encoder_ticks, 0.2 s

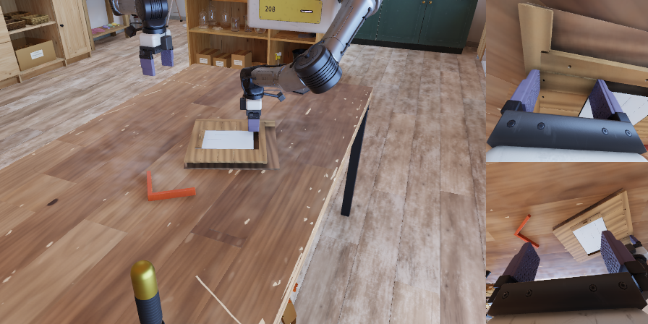R joints 59 69 -64 128 -100 94 -34, 394 -320 289, 1 0 -100, -100 0 -1, 94. L joints 62 -7 -124 109 53 -74 -119, 173 -88 44, -1 1 -100, 93 36 -1, 76. Torso joints 415. Base. Camera 1393 356 650, -80 -32 -51, -37 93 0
2721,2831,1324,3504,905,3121,1666,94,2752,1966,632,3288,2653,1204,696,76,415,0,0,2048

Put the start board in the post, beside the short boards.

2721,2831,1324,3504,905,3121,1666,94,2750,1964,630,3286,2650,1204,699,91,415,0,0,2048
